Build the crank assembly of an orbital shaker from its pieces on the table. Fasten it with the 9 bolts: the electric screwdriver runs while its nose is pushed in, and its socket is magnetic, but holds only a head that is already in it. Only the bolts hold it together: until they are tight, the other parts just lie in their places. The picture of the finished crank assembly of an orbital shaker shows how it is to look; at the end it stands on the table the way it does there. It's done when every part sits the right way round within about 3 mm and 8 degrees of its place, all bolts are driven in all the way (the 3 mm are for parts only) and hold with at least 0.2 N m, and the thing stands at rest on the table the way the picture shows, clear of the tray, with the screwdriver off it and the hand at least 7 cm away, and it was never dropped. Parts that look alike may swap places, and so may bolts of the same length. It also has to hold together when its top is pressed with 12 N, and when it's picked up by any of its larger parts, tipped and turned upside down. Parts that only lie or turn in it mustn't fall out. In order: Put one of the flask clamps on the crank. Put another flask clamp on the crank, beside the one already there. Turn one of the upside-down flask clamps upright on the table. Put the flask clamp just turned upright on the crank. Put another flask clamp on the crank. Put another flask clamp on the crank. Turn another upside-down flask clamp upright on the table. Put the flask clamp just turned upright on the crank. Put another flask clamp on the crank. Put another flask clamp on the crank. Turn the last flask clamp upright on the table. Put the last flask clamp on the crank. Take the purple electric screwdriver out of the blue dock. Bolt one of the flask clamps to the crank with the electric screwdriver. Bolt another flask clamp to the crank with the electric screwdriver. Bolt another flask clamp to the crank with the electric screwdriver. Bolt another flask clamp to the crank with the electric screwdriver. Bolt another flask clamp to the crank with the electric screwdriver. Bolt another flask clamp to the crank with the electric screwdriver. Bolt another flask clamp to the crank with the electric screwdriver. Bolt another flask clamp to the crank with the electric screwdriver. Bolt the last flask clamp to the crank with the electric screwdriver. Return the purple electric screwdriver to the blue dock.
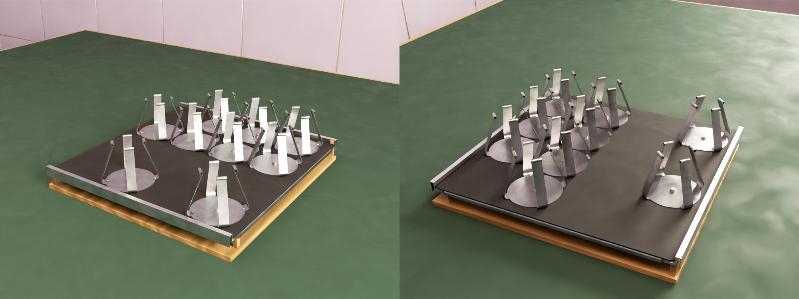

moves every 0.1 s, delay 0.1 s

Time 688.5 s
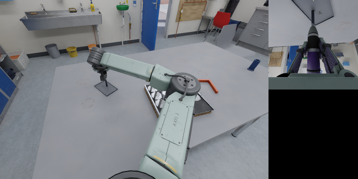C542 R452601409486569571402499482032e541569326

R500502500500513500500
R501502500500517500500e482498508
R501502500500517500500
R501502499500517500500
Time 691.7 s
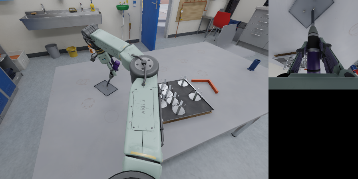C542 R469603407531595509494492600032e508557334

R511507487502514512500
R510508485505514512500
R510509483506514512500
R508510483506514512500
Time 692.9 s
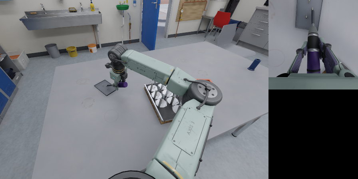C542 R476617387489595528559483579032e554570317

R498510496501504503500
R499507499
R500503500
hold
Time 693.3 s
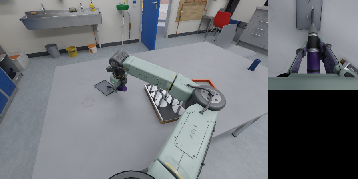C542 R475620386487594531564484575032e557574315

hold
hold
R500501499499500499500
hold
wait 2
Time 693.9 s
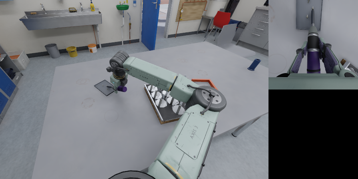C542 R476621386486594532564484575032e558575315

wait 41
R501501502499498499500
R502500504499496499500
R503500505499495499500
R501500504
hold
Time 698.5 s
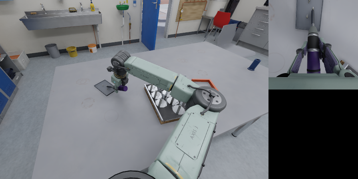C542 R476620387485594531560484578032e558575315

R498500501
R498500502
R498500502
R498500501
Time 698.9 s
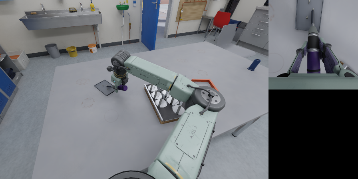C542 R476620388485594531560484579032e557575315

R498501501
R498501502
R497501503
R495501504
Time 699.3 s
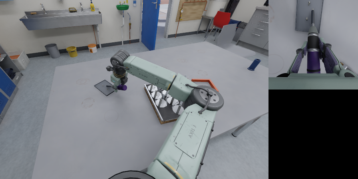C542 R475621388484594531560484579032e556575316

R494501505
R493501506
R492501507
R492501507
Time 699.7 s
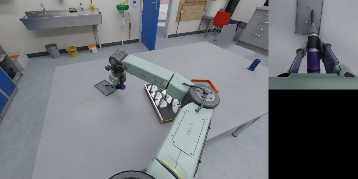C542 R472621391484594531560484579032e554575318

R492501507
R492501507
R492501508
R491501507
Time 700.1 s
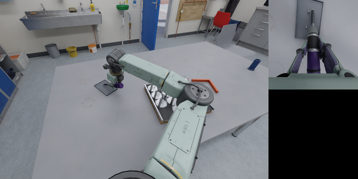C542 R469621394484594531560484578032e550575320

R492501507
R492501506
R494501505
R496501503
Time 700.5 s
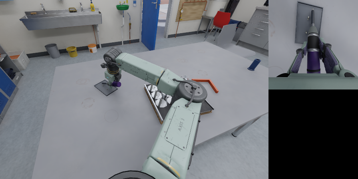C542 R465621397484594531560484578032e547575323

R497501502
hold
R498501501
R498501502
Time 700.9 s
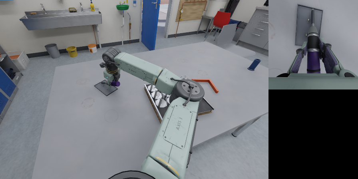C542 R464621398484594531560484578032e545575324

R498500502
hold
R498500502
R498499502
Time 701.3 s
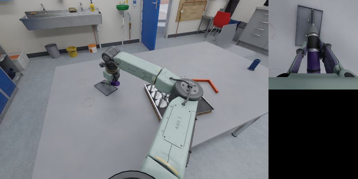C542 R463621398484594531560484579032e544574324

hold
R499500501
hold
hold
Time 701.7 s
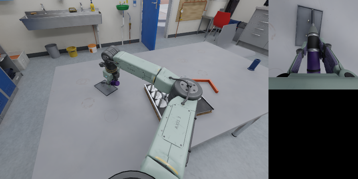C542 R463620398485594530560484579032e544574325

hold
hold
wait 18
R499498501
R500493499
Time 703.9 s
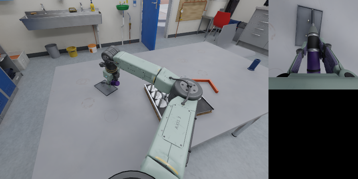C542 R463620398485594530560484579032e544574325

R505486498499500499500
R516476497498498497500
R528471497497496495500
R539472496496494493500
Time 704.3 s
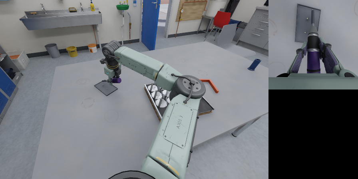C542 R468613397487595528558484580032e545570324

R547474495495493491500
R551475497494492491500
R552475498494492491500
R550475498494492490500
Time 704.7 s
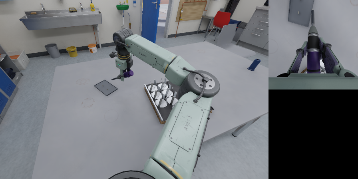C542 R488603396497598519546485587032e550563319

R547475497494492490500
R549474497494492490500
R550474497494492490500
R550474497494492489500
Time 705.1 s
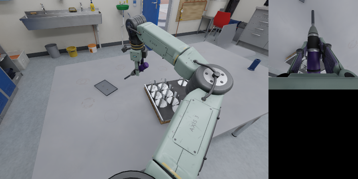C542 R509592394509599510533487593032e552555315

R551475498494491489500
R550477498494491489500
R550478497494491488500
R551480493496491487500
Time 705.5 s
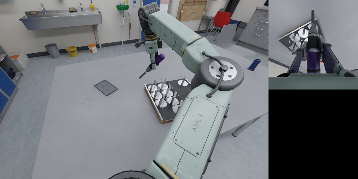C542 R530582393523597503519492598032e552548312

R552484489498491486500e514491483
R554489488499491486500
R553493489499491486500
R553494486500490485500
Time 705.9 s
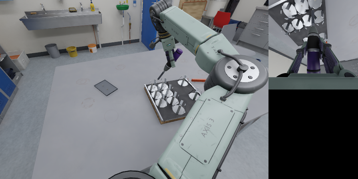C542 R553577389541591504504494600032e557543305

R553495484500490485500
R554495482500490486500
R552496484499491487500
R550497483500491486500
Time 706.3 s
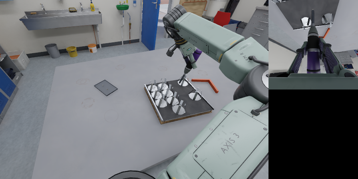C542 R576575382559580511488495599032e566540292

R544503484500491487500e522509469
R530517488500494491500e522522480
R516531494500497495500
R504532499
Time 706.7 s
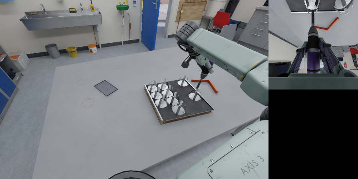C542 R592580376569570518477498597032e575544279

R500526500
R499516500
R500509500
R500505500
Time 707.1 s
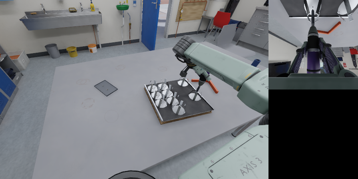C542 R593590376570569518476498597032e577549278

R500503500
hold
hold
hold
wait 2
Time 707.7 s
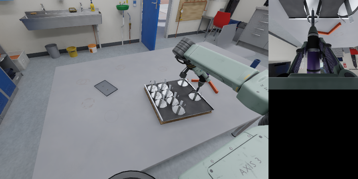C542 R593592376570569518476498597032e578550279

hold
hold
hold
hold
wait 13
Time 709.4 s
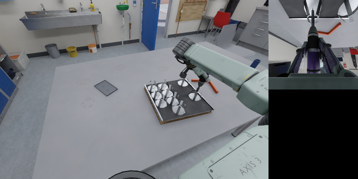C542 R593592376570569518476498597032e578550279

hold
hold
hold
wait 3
R500500500
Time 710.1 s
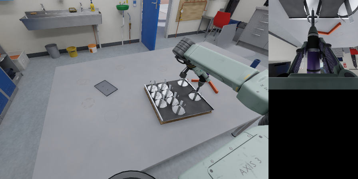C542 R593592376570569518476498597032e578550279

R500503500
R500504500
R500503500
R500502500
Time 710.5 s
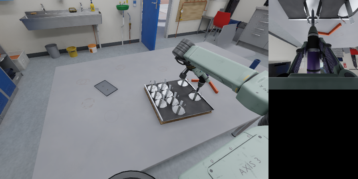C542 R593593376570569518476498597032e578550279

R500503500
R500503500
hold
hold
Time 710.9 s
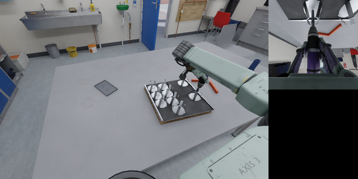C542 R593594376570569518476498597032e578551279

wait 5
R499501500
R499504500
R500505501
R500506501
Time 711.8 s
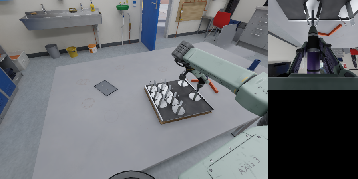C542 R593595376570569518476498597032e578551279

R500506501
R500505500
R501505500
hold
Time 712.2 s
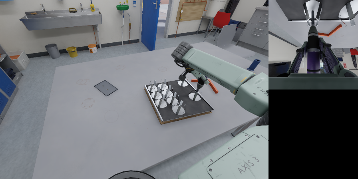C542 R593596376570569518476498597032e578552279

R501505501
hold
R500505501
hold
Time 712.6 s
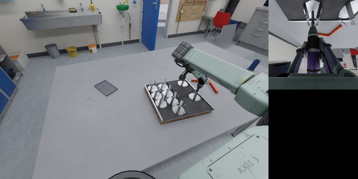C542 R593596376570569518476499597032e578552279

hold
R499504500
hold
R500505500
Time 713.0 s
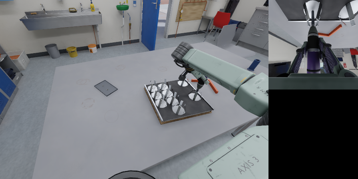C542 R593596376571568518476498597032e578552279

hold
R501505500
hold
R501505501
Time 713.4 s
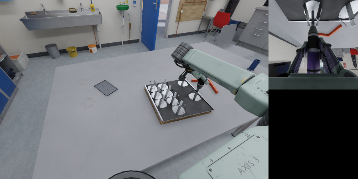C542 R593596376570569518476498597032e578552279

R501505501
R501505501
hold
hold
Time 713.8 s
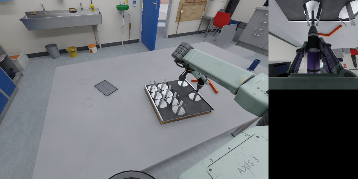C542 R593596376570569518476498597032e578552279

R500505501
R500505500
hold
R500505500
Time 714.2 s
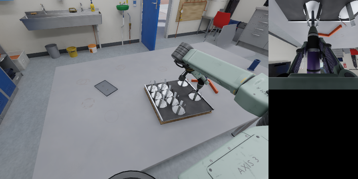C542 R593596376570569518476498597032e578552279

hold
R501505501
R501505501
hold
